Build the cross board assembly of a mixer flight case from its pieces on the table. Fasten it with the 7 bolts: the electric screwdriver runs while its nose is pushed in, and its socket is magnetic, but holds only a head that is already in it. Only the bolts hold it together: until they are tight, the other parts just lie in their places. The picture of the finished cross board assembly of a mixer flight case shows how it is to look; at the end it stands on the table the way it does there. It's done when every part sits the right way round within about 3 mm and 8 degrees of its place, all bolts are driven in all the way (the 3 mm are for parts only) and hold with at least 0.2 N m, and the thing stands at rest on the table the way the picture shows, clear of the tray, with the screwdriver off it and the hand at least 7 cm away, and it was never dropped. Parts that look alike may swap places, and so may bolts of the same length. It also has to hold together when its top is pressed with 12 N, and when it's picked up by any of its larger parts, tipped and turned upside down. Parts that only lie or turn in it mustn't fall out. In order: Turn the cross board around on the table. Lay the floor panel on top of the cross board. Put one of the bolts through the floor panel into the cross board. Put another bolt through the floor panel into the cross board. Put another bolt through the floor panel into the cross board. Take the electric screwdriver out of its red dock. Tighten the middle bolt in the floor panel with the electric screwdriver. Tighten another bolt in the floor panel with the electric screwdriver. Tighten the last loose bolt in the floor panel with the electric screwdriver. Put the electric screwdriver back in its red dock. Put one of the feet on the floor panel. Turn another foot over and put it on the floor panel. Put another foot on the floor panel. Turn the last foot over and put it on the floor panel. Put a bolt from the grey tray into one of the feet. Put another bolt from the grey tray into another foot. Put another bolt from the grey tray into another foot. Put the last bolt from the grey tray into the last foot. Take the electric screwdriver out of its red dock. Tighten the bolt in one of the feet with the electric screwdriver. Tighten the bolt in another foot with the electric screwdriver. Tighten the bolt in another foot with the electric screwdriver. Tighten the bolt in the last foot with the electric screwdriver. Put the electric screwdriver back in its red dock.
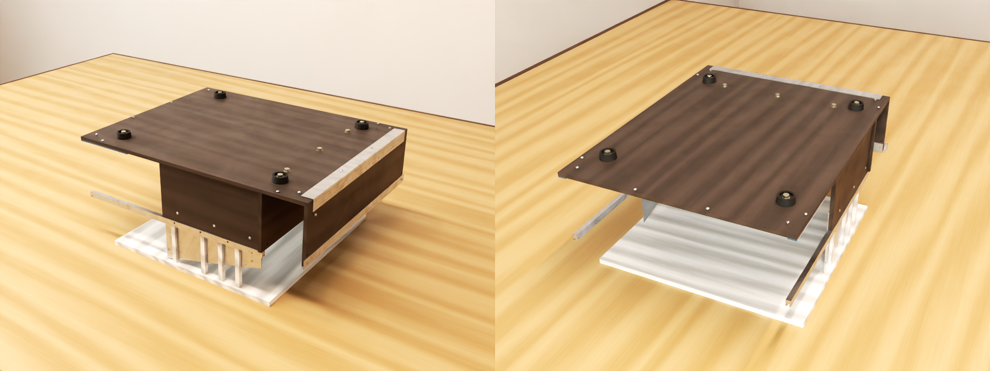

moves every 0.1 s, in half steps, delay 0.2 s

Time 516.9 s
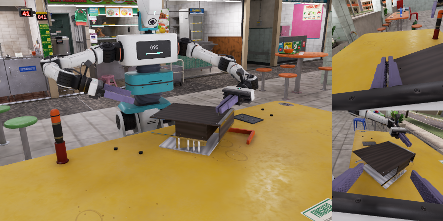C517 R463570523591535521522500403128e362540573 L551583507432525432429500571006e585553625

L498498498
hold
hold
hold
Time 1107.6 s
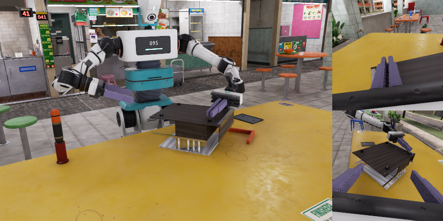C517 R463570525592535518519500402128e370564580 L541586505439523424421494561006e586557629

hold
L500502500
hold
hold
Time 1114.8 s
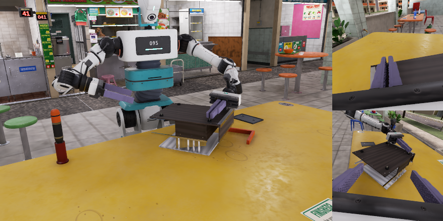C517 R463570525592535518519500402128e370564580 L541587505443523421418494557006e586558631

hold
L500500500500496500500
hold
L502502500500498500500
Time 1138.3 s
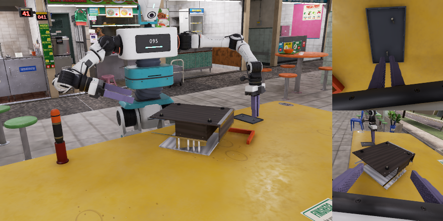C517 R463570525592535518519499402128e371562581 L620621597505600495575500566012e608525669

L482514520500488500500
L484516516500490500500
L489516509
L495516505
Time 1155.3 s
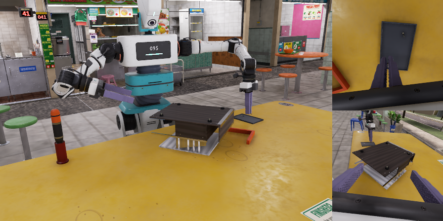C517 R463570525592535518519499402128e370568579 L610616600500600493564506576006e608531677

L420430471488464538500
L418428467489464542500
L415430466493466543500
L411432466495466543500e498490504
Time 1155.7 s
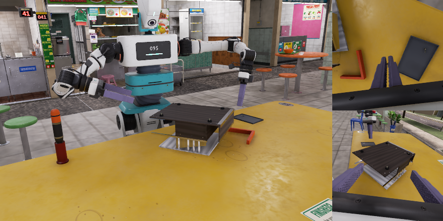C517 R463570525592535518519499402128e370568579 L594603594478596481539526588006e607530681

L409436464497468545500
L411442464497468547500
L411454464502470548500
L411462466504472548500
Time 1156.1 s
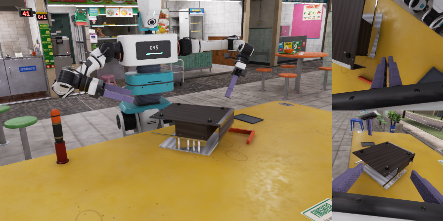C517 R463570525592535518519499402128e370568579 L575588586455584470505536593006e607528682

L405474467506474550500
L401480465506474550500
L401492461508476551500e501512474
Re500500498 L403502459510478551500
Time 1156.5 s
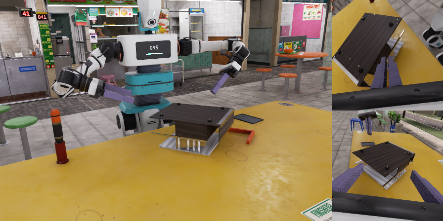C517 R463570525592535518519500402128e370568579 L558581580437568462477530593006e607530680

L405512463512482551500e501528456
L409516466512486547500
L428512470508488537500
L445514478507492529500
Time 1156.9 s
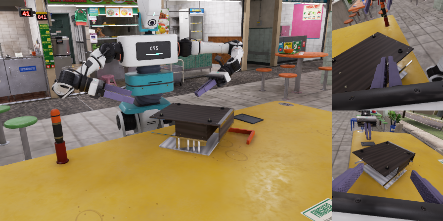C517 R463570525592535518519500402128e370568579 L534581571421541455453506588006e608534672

L462510484505496522500
L472506487504498514500
L483504492501498508500
L487502495501498506500
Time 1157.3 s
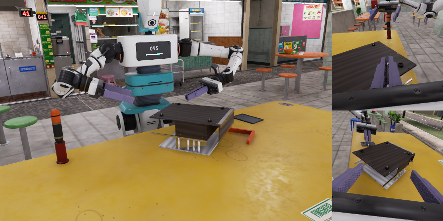C517 R463570525592535518519499402128e370568579 L523584566416527453449491586006e607542664

L492502499500498504500
L494502499500500504500
hold
hold
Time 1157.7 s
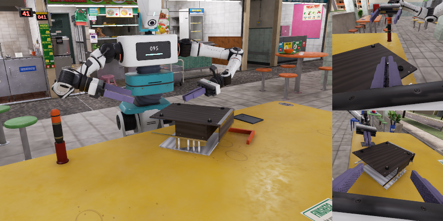C517 R463570525592535518519499402128e370568579 L520584566416524452448488585006e606544663

hold
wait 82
L496500502
L487500510500502498500
L480502518500504498500
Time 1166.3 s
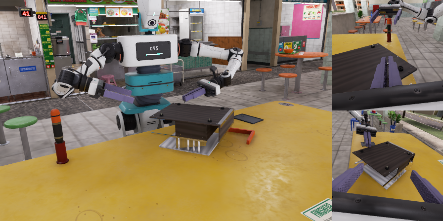C517 R463570525592535518519499402128e370568579 L520584565415524452449488585006e606545663

L477502523500506498500
L477502525500506498500
L482502520498504498500
L489504513498504498500
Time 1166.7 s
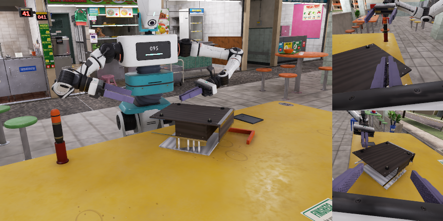C517 R463570525592535518519499402128e370568579 L516585569414525455451489587006e606545663

L493508509
L496508504
L498506502
L500504500
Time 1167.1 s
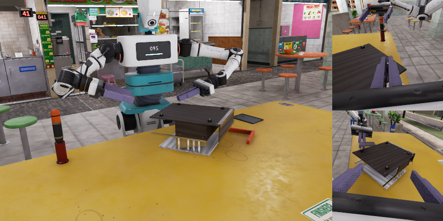C517 R463570525592535518519499402128e370568579 L513586572413525457453490588006e606545664

L500504498
hold
L500502500
hold
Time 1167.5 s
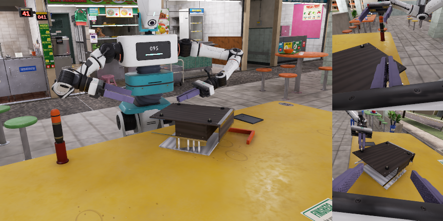C517 R463570525592535518519499402128e370568579 L513587572413525457453490588006e606546663

hold
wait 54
L500502500500498500500
L500502500500496500500
hold
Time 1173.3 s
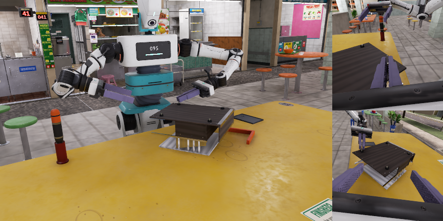C517 R463570525592535518519499402128e370568579 L513587572414525457453490588006e606546663

L500500500500498500500
L502502500500498500500
L502502500500496500500
hold
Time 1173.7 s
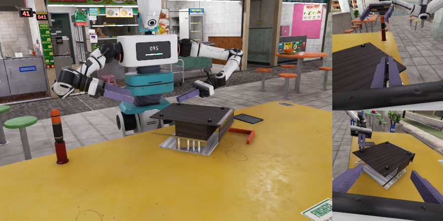C517 R463570525592535518519499402128e370568579 L513587572414525455451490587006e606546664

L500500500500498500500
L500500500500498500500
L500500500500496500500
hold
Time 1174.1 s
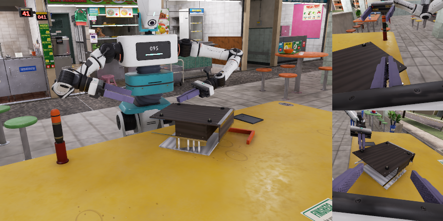C517 R463570525592535518519499402128e370568579 L514587572415525453449490586006e606546665

L500500500500498500500
L500500500500498500500
L500500500500496500500
hold
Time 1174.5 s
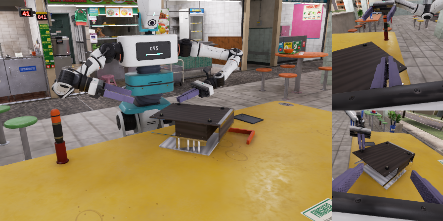C517 R463570525592535518519499402128e370568579 L513587572416525451448490585006e606546666

L500502500500498500500
L500502500500498500500
L500500500500496500500
L500500500
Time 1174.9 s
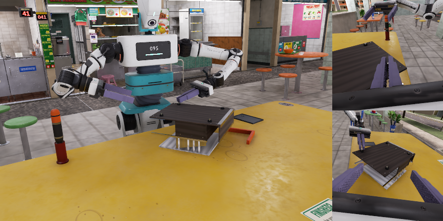C517 R463570525592535518519499402128e370568579 L513587572418525449446490583006e606546666

L500502500500498500500
L500504500
L500504498
L500504498
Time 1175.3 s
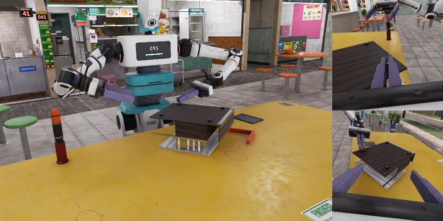C517 R463570525592535518519499402128e370568579 L513588572419525448444490582006e606546667

L500504500
hold
hold
hold
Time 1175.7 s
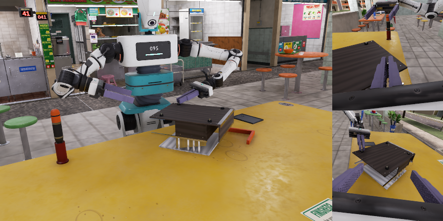C517 R463570525592535518519499402128e370568579 L513589572418525448444490582006e606547667

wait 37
L500500500500500500514
L500500500500500500506
hold
hold
hold
hold
L500496500
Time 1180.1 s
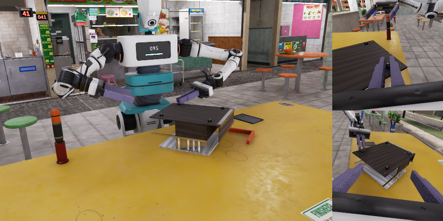C517 R463570525592535518519499402128e370568579 L513589572419525448444490582012e606547667

L500484500
L506474503
L519480510500500496500
L534494518499502488500e505464526
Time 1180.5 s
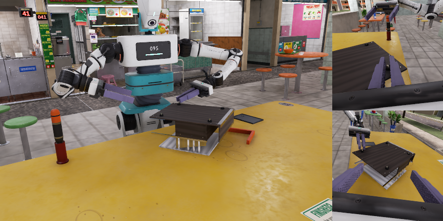C517 R463570525592535518519499402128e370568579 L514586572419525448444490582012e606546667

L551508524497504474500
L564518529495508460500
L577528537496510452500
L590532544498514450500
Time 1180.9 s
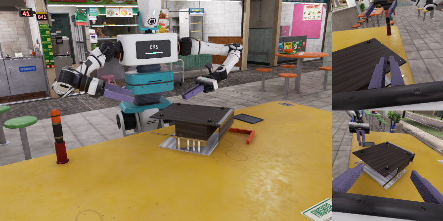C517 R463570525592535518519500402128e370567579 L523586576422535449445500584012e607539673

L598536547498516450500
L602538546498518452500
L602536546500520452500
L600534547502522451500
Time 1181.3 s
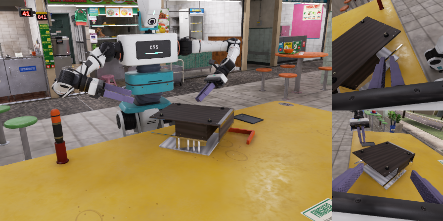C517 R463570525592535518519500402128e370567579 L542593586435561455458520588012e607531684

L598536545505524453500
L598540545507524455500
L598540543507526455500
L598538543509528455500
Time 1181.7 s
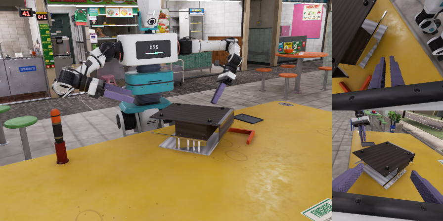C517 R463570525592535518519499402128e370567579 L564600596453581465482530594012e606530691

L598538547511530456500
L600538549513530458500
L598538547515530460500
L594536545516530462500
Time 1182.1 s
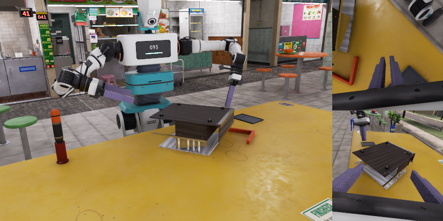C517 R463570525592535518519499402128e370567579 L585609606476594478511525596012e605530693

L583534540518528466500
L568530532517524470500
L547522523512518478500
L532516514507510487500
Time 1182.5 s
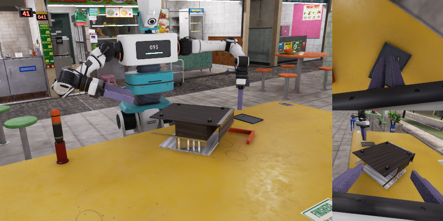C517 R463570525592535518519499402128e370567579 L604616615498600492535508593012e605531693

L521512510504504496500
L515512506
L506512503
L502510500
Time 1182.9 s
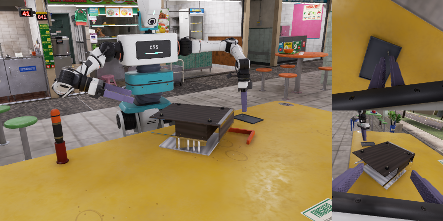C517 R463570525592535518519499402128e370567579 L611619618506600497542500591012e605531692

L500506498
L500504500
L500502500
hold
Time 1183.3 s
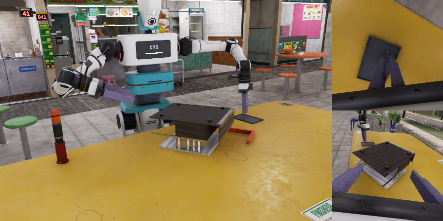C517 R463570525592535518519499402128e370567579 L612621618506600497542500591012e605531691

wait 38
L496504502
L487510506
L481514508
L481516510
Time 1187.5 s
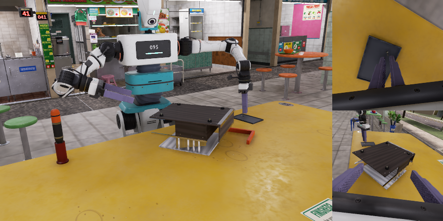C517 R463570525592535518519500402128e370567579 L611622618506600497542500591012e605532691

L485518508
L492516503
L496514500
L500510500
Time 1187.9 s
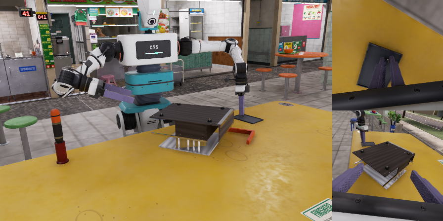C517 R463570525592535518519499402128e370567579 L608625620506600497542500591012e605532692

L502506500
L502504500
L502506500
hold
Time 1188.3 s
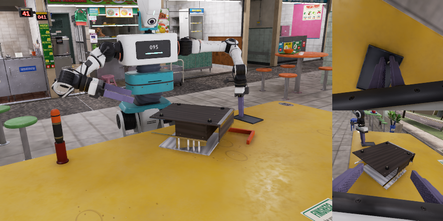C517 R463570525592535518519499402128e370567579 L607627620506600497542500591012e605532691

L502508500500500498488
hold
hold
hold
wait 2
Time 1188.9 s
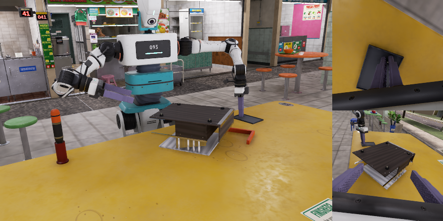C517 R462570525592535518519499402128e370567579 L607627620506600497542500591006e605532691

L502508502500498500500
hold
hold
L502508500500500500500
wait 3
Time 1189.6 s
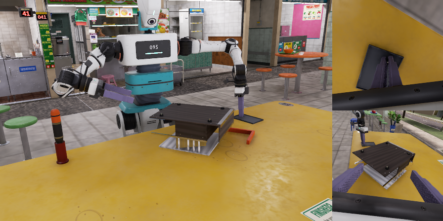C517 R462570525592535518519499402128e370567579 L607627620506600497542500591006e605532691

hold
hold
L502508502500500500515
L502508502500500500504
L502508500500500500495
hold
L502508502
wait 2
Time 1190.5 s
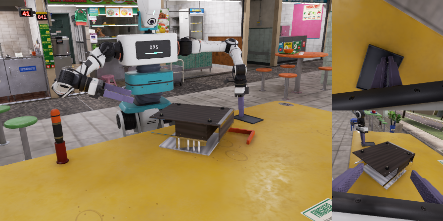C517 R462570525592535518519499402128e370567579 L607627620506600497542500591006e606532691

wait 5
L502504502
L502496500
L504490498
L505492493
L505500493
L503506494
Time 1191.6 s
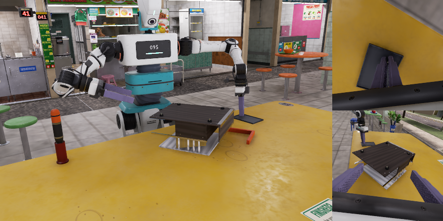C517 R463570525592535518519500402128e370567579 L608626619506600497542500591006e605532691

L502508498
R500500500 L500508500
L500506500
L502506500
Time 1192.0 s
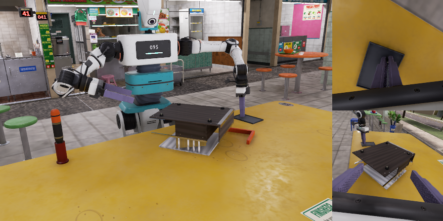C517 R463570525592535518519499402128e370567579 L608627619506600497542500591006e606532690

L502506500500500500515
L502506500500500500506
hold
hold
hold
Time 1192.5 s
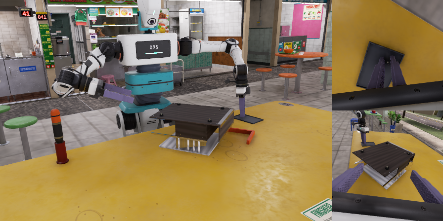C517 R463570525592535518519499402128e370567579 L609627619506600497542500591019e606533690

hold
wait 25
L498504500500492500500
L494502501500484500500
L492500501500482500500
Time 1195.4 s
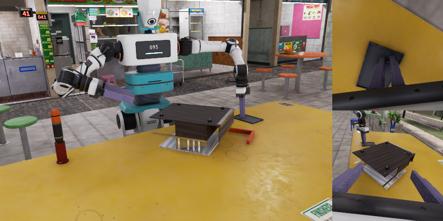C517 R463570525592535518519499402128e370567579 L608627619506600497542500591013e606533690

L492498501500482500500
L494500501500488500500
L496502502500494500500
L498504502
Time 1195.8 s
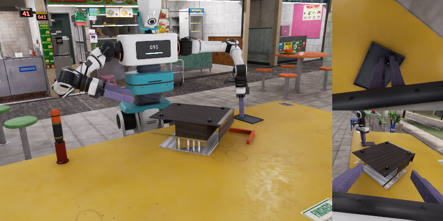C517 R463570525592535518519500402128e370567579 L607627619506600498530500595012e606533690

L500504500
L500506500
hold
L500506500500500500488
hold
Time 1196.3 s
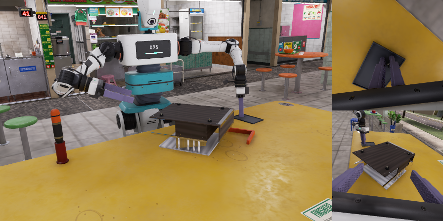C517 R463570525592535518519499402128e370567579 L607627619506600498528500596012e606533690

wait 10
L500506500500500500515
L500506500500500500504
L500506500500500500495
hold
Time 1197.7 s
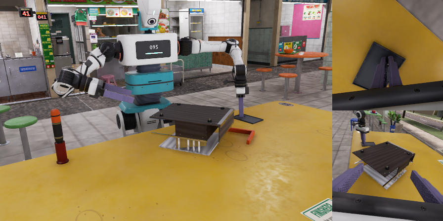C517 R463570525592535518519499402128e370567579 L607627619506600498528500596006e606533690

hold
hold
hold
hold
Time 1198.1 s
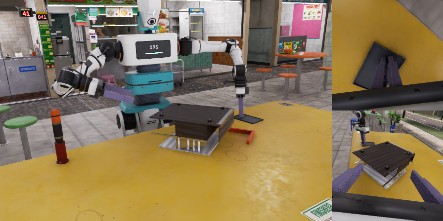C517 R463570525592535518519499402128e370567579 L607627619506600498528500596006e606533689

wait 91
L500504502
L500492502
L500478498
L494460487
L489452477498498502500
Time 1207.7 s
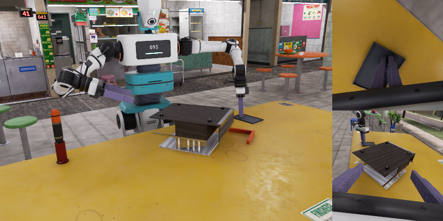C517 R463570525592535518519500402128e370567579 L607627619506600498528500596006e606533690

L485456472491490509500
L484462466484482518500
L476454450479476529500
L468442433476470535500
